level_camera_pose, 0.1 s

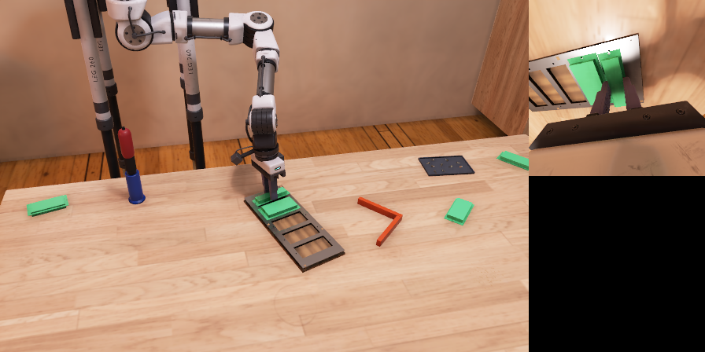R 21 857 1088, 10 99 -9, -48 13 87, 23. Base. Camera 894, 0 59 81, 100 0 0
R505714522510599491452513587023 B500500500

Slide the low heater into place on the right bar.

R505715522511599490452514586000
